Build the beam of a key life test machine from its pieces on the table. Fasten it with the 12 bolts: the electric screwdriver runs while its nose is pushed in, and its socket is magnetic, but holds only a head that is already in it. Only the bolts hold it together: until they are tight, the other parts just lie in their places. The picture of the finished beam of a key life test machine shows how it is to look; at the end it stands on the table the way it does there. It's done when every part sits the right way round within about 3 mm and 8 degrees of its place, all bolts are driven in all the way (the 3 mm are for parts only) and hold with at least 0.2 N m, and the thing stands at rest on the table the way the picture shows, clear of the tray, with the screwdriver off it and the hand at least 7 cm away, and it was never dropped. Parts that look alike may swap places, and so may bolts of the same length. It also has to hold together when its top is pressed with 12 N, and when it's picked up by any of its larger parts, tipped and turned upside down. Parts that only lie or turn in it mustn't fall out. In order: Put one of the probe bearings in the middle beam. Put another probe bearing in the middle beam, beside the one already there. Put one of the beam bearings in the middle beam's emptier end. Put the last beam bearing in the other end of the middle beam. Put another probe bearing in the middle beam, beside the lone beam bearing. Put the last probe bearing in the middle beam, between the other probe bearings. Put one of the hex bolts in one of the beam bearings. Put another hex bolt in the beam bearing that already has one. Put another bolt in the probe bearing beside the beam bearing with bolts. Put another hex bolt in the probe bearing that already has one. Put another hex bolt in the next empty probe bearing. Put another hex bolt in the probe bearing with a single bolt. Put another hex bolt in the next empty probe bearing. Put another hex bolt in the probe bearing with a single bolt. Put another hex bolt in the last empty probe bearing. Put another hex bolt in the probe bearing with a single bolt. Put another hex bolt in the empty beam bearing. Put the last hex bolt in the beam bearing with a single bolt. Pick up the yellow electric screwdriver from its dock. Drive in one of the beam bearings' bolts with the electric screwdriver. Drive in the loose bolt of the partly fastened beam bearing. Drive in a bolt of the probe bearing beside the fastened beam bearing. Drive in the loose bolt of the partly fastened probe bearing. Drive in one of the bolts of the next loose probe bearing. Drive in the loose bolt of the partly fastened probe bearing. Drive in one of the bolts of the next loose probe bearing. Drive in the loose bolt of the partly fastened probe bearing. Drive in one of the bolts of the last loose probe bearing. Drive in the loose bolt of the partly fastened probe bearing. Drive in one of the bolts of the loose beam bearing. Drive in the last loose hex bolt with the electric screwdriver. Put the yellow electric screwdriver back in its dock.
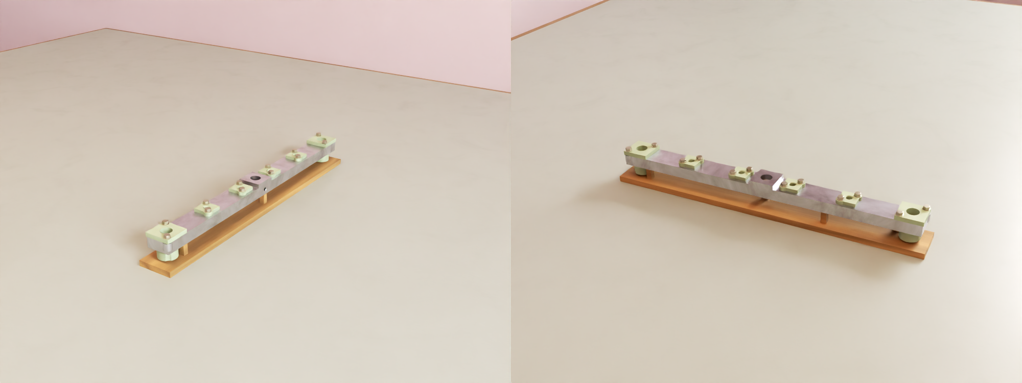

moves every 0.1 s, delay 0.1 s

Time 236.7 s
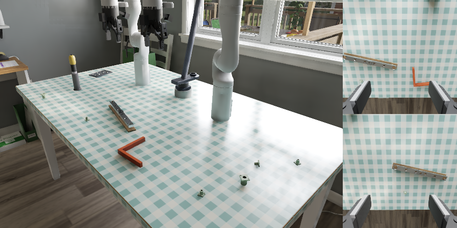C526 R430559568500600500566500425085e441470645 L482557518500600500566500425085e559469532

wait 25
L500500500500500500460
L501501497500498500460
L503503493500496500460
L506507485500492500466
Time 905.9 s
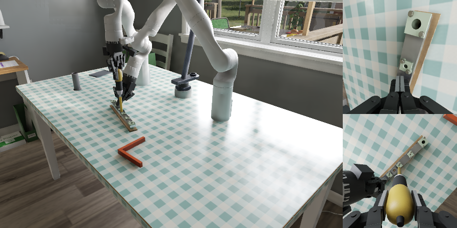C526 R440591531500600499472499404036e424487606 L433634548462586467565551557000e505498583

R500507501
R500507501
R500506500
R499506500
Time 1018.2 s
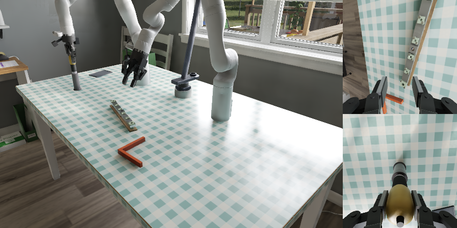C526 R351599634500600500438500578036e415476649 L450602536462586467565551557040e534475558

R501500500500500500524
hold
hold
R500500500
hold
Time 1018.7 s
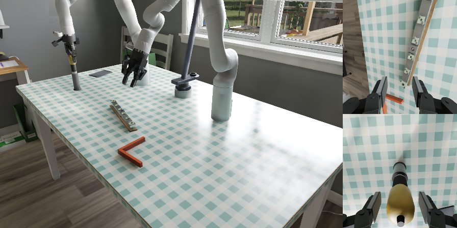C526 R351599634500600500438500578060e415475649 L450602536462586467565551557040e534475558

hold
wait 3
R500497500
R500493500
R499485500
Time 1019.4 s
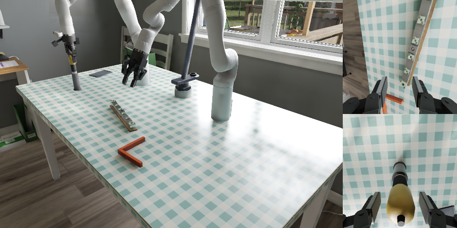C526 R351598634500600500438500578061e416475649 L450602536462586467565551557040e534475558

R499477500
R499471499
R500469500
R501470500
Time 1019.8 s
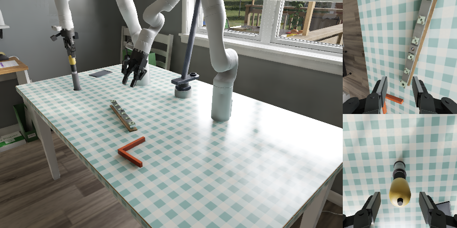C526 R351588634500600500438500578061e421473651 L450602536462586467565551557040e534475558

R500472501
R500479500
R499485500
R499493500
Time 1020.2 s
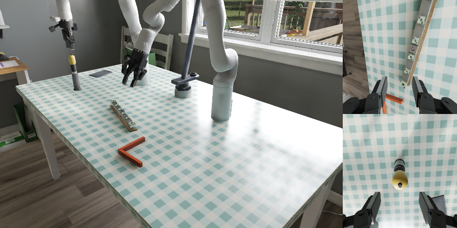C526 R351578634499600500438500578061e424472652 L450602536462586467565551557040e534475558

R500498500
hold
hold
R500500500
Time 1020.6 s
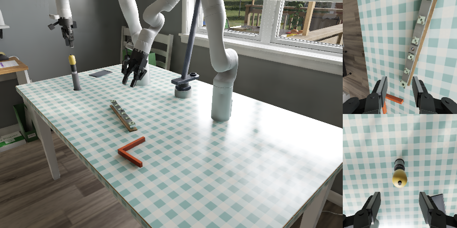C526 R351576634500600500438500578061e424472652 L450602536462586467565551557040e534475558

hold
hold
hold
hold
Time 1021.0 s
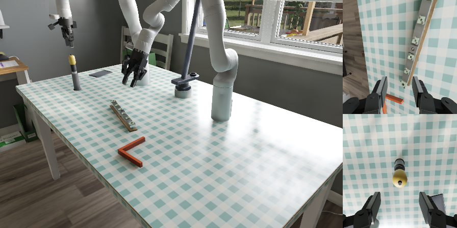C526 R351576634500600500438500578061e424472652 L450602536462586467565551557040e534475558

hold
hold
hold
hold
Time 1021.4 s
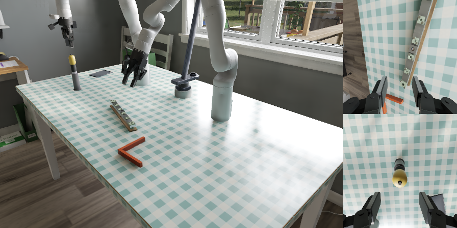C526 R351576634500600500438500578061e424472652 L450602536462586467565551557040e534475558

done
